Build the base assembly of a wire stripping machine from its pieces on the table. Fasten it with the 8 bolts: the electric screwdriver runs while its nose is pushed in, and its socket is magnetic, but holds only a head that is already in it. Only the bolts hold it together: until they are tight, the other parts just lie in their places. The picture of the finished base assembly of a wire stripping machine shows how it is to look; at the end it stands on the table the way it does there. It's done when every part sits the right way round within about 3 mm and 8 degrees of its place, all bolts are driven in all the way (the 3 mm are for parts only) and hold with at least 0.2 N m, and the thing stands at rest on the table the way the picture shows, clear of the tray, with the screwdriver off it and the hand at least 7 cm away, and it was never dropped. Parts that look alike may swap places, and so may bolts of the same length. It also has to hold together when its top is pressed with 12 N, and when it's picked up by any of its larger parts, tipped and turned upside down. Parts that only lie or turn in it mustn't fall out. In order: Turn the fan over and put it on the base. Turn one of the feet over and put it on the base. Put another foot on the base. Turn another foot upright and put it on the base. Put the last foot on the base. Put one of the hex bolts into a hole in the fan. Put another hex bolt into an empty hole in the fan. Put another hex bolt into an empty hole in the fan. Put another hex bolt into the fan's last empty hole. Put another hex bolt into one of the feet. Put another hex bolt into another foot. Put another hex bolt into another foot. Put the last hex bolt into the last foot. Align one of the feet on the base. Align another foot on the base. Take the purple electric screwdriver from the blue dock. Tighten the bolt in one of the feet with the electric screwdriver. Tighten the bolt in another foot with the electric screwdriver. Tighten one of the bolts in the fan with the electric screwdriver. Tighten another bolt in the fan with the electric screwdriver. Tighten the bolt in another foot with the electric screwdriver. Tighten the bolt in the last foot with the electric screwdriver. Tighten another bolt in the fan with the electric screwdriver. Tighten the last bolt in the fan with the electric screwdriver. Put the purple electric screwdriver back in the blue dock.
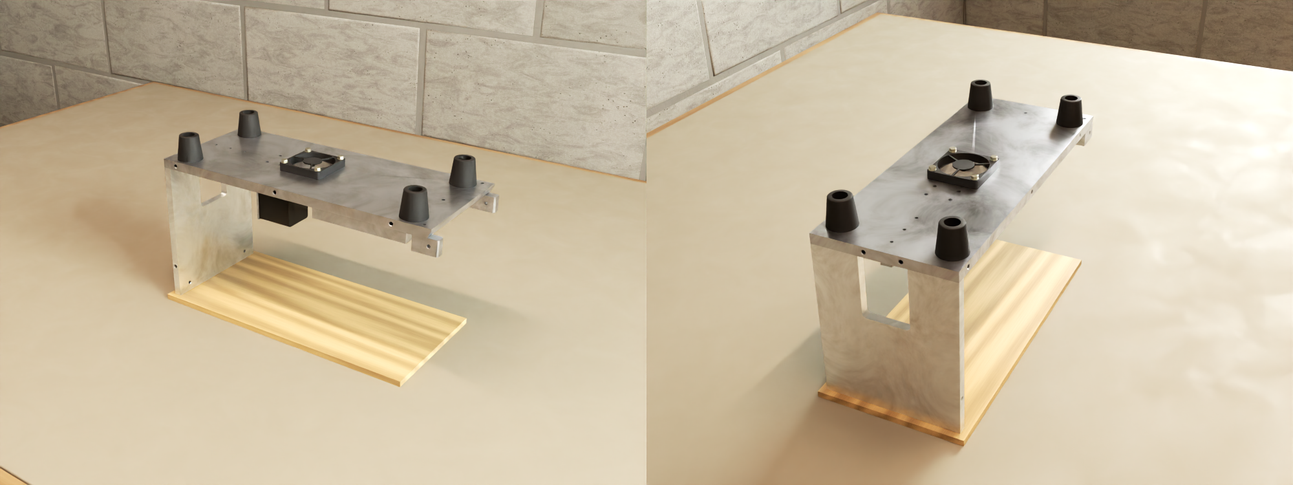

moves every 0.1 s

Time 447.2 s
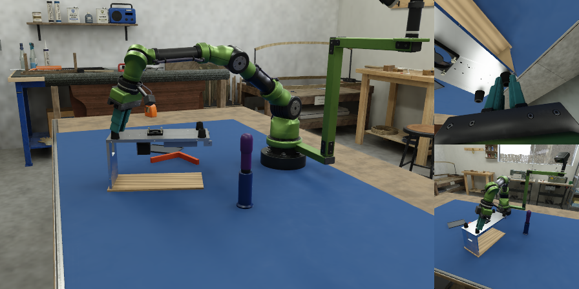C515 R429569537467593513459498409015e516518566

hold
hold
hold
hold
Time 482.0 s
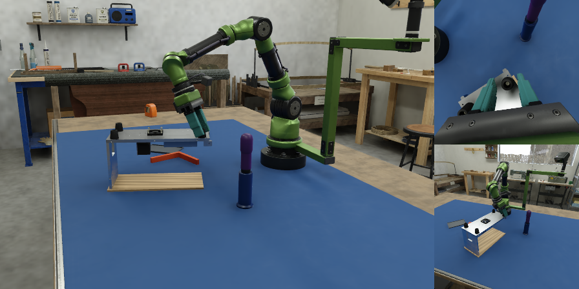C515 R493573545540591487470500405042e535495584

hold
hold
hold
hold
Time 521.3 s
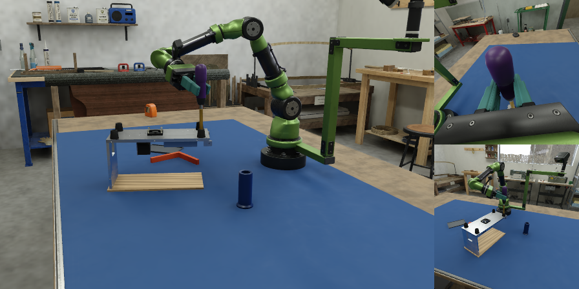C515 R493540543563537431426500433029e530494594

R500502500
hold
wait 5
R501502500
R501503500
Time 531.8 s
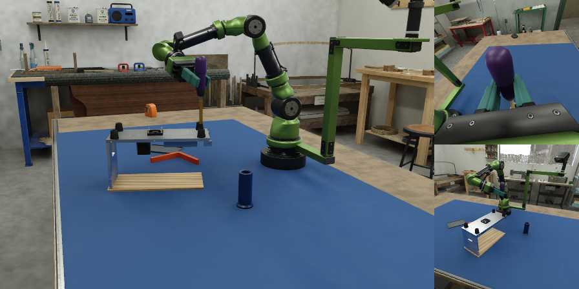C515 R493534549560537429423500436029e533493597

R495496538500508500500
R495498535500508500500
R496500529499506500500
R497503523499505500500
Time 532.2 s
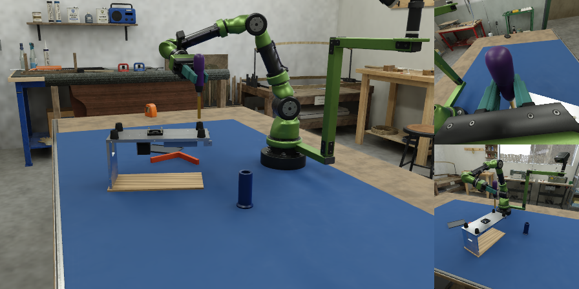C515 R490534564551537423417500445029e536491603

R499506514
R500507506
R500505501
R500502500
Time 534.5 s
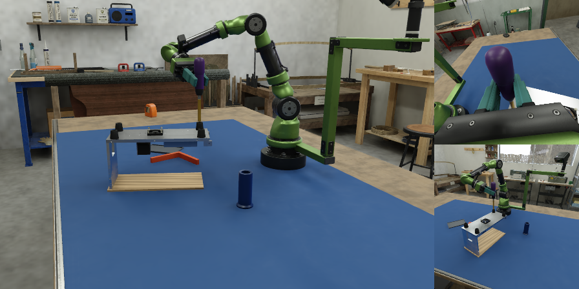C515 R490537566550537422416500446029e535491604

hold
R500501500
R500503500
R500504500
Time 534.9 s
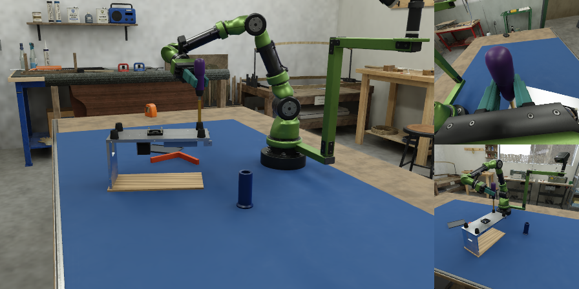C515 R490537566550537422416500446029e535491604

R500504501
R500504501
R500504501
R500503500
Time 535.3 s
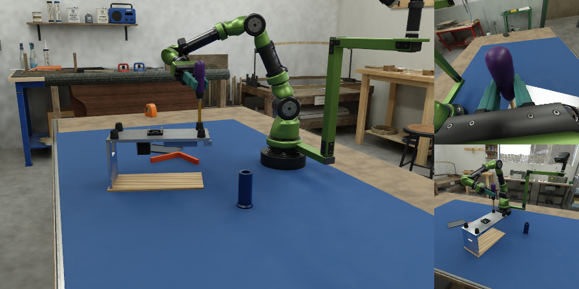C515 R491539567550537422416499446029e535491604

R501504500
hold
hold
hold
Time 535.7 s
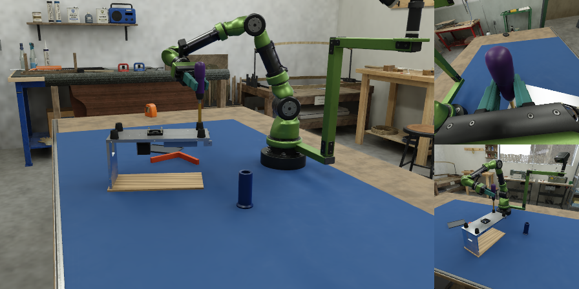C515 R491540567550537422416499446029e535491604

R500502500
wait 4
R501503501
R501504501
R501504500
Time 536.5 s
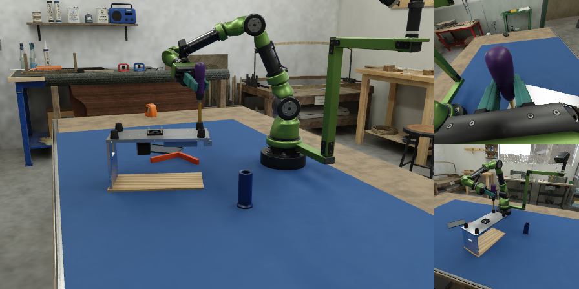C515 R491540567550537422416499446029e535491604

R500504500
hold
hold
R501504500
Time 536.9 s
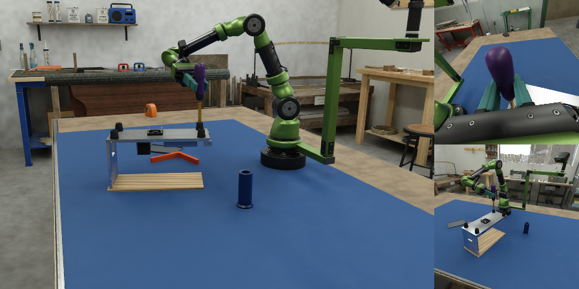C515 R491541567550537421416499446029e534491604

hold
R501504500
hold
hold
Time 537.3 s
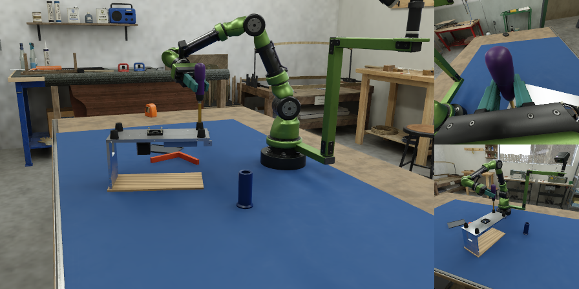C515 R491541567550537421416499446029e534491604

hold
hold
hold
hold
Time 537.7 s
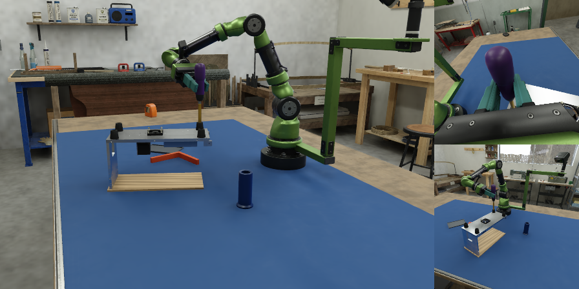C515 R491541567550537422416499446029e534491604

R500504500
hold
hold
hold
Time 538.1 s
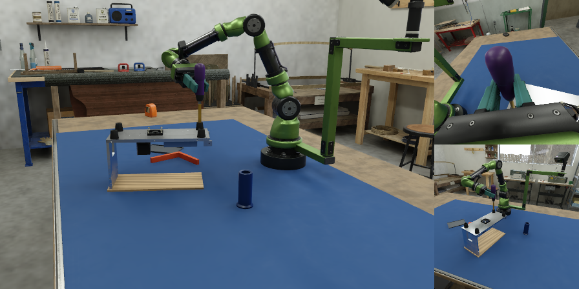C515 R491541567550537422416499446029e534492604

hold
hold
hold
R501504500
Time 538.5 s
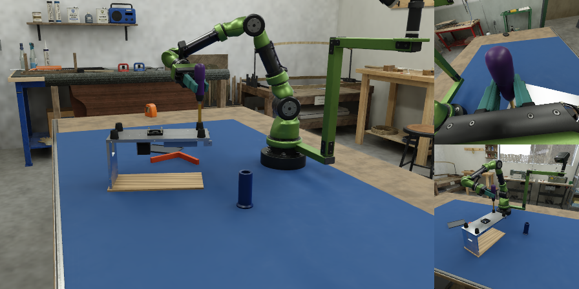C515 R491541567550537422416499446029e534492604

hold
hold
hold
hold
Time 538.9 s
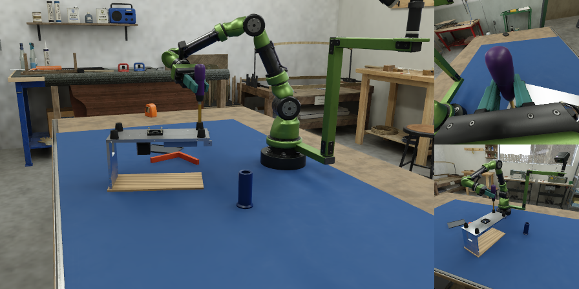C515 R491542567550537422416499446029e534491604

hold
hold
hold
hold
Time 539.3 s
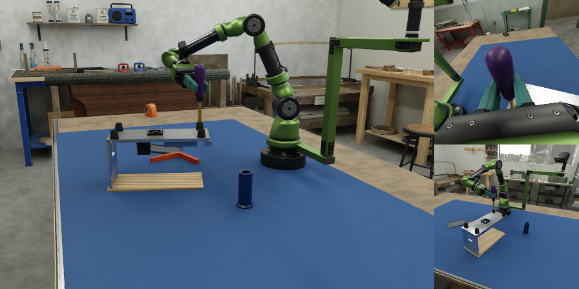C515 R491542567550537422416499446029e534491604

R501504500
hold
hold
hold
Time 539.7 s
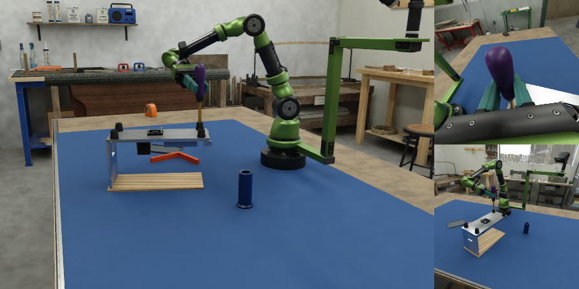C515 R491542567550537422416499446029e534491604

hold
hold
R501504500
hold
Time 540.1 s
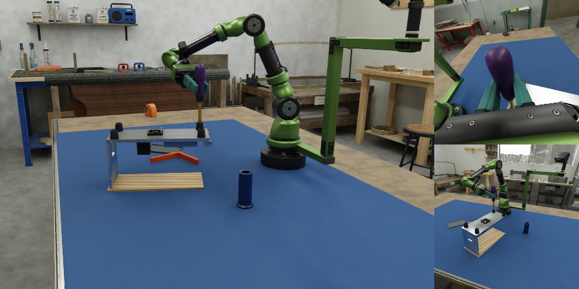C515 R491542567550537422416499446029e534491604

hold
hold
R500504500
hold
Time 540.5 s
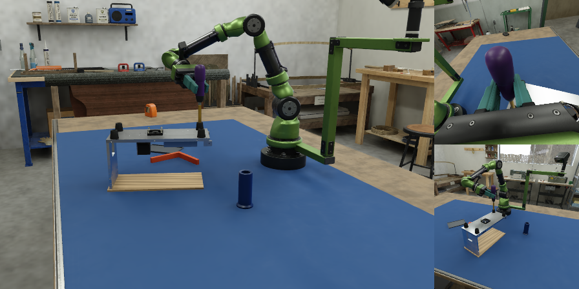C515 R491542567550537422416499446029e534492604

R501504500
hold
hold
hold
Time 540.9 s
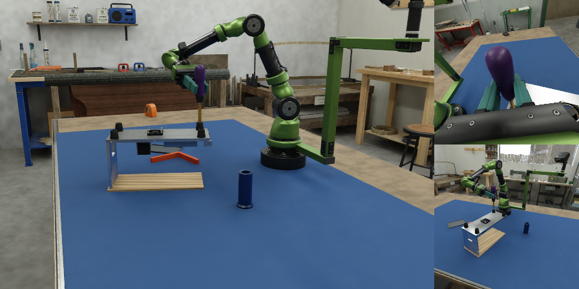C515 R491542567550537422416499446029e534492604

hold
hold
hold
hold
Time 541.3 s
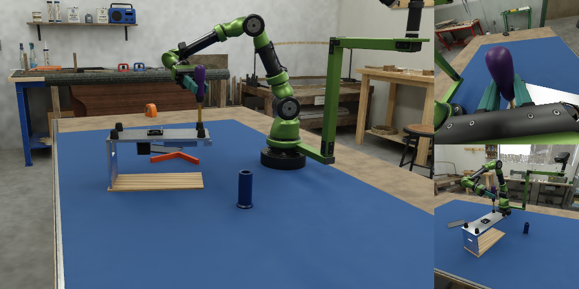C515 R491542567550537422416499446029e534492604

hold
hold
hold
hold
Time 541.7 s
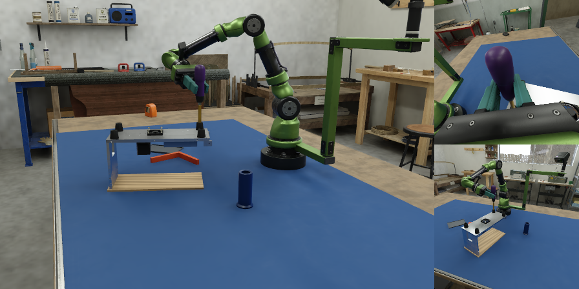C515 R491542567550537421416499446029e534492604

hold
hold
hold
hold
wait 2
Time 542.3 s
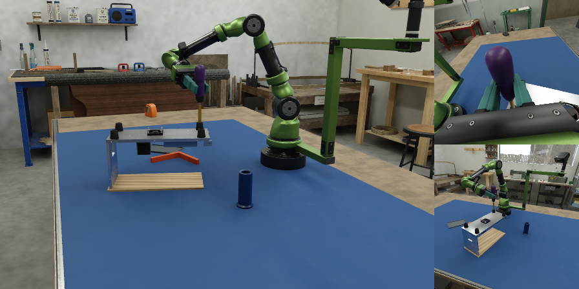C515 R491542567550537421416499446029e534492604

hold
hold
hold
hold
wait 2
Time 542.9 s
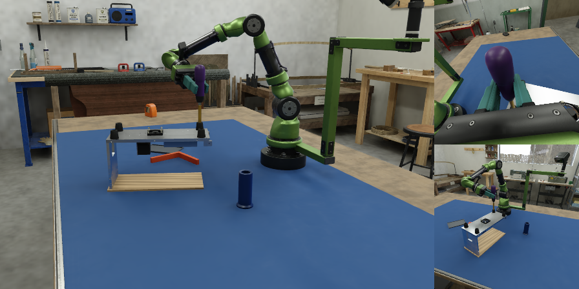C515 R491542567550537421416499446029e534492604

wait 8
R501503500
R500497500
R500490500
R495484498501501500500
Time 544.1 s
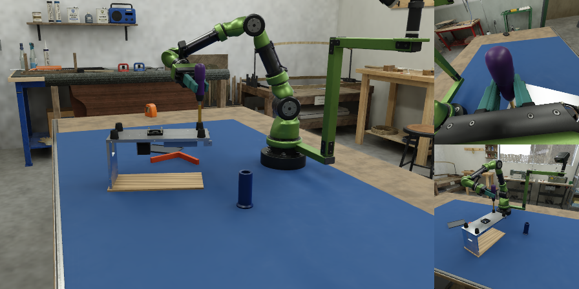C515 R491541566550537422416499446029e534491604

R487479496501502500500
R472485491499504501500
R457494485499507501500
R452498483500508500500
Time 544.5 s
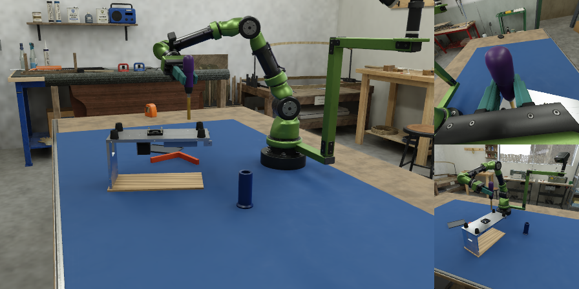C515 R479535562546538419413500451029e528494602

R454499485500508500500
R461502488499508500500e476518487
R469504491499506500500
R481507494500504500500
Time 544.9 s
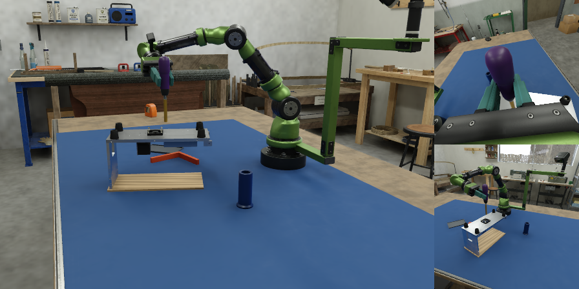C515 R462536556537538415408500460029e517502597

R491509498
R497507500
R500503500
hold
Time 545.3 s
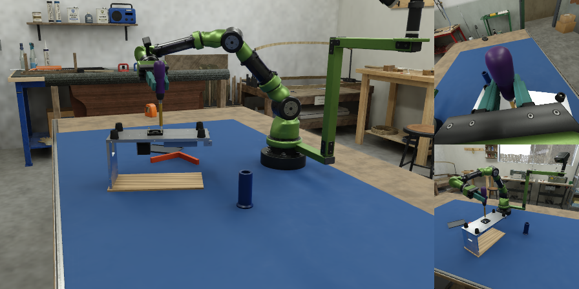C515 R460539556536538415408500461029e516504596

hold
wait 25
R500500501
R501502501
R501504500
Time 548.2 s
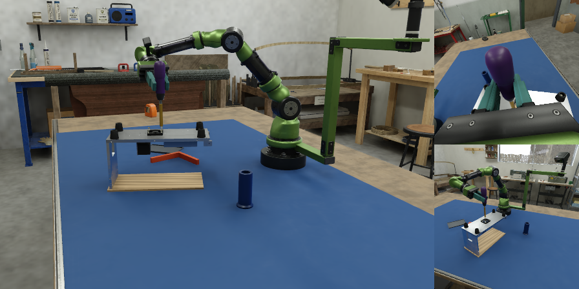C515 R460539556536538415408500461029e516504596

R500504500
R499503500
hold
R500503500
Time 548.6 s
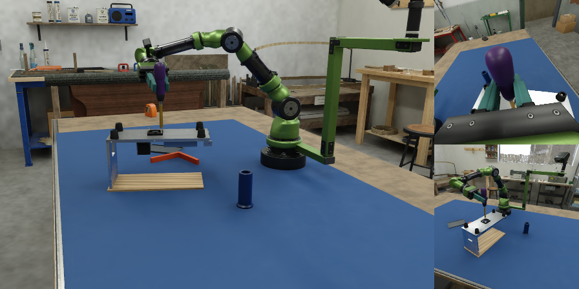C515 R460540556536537414408500461029e515504596

hold
hold
hold
hold
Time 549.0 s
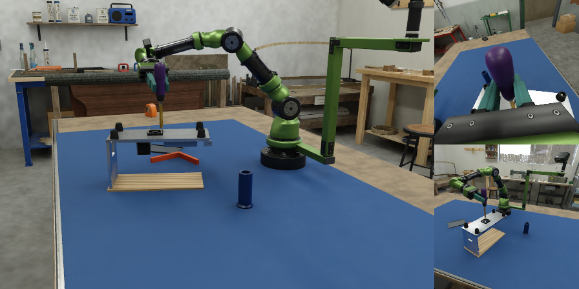C515 R460540556536537414408500461029e515504596

hold
hold
R501502500
R503502500
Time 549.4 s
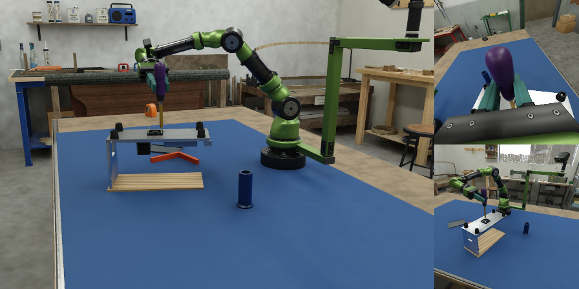C515 R460540556536537414408500461029e516504596

hold
hold
R501503500
R501504500
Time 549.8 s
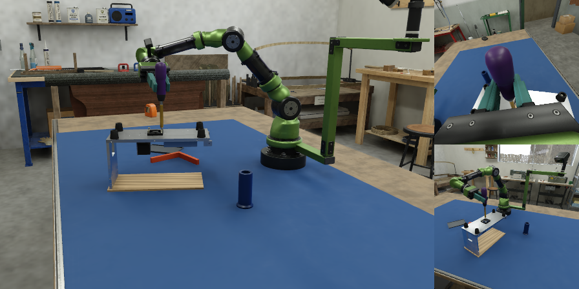C515 R461540556535538414408499462029e516503596

R501505500
hold
R500505500
hold
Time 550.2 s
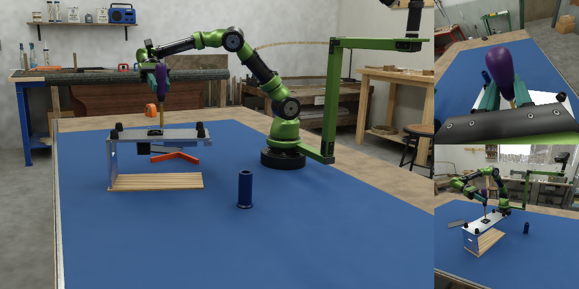C515 R461540556535537414408499462029e516503596

R501505501
R500505501
hold
R500506501
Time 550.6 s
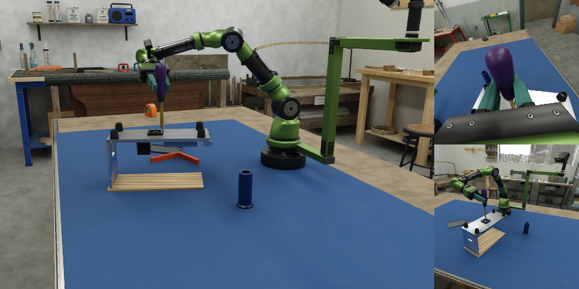C515 R461540556536537414408499462029e516504596

hold
R500506500
hold
hold
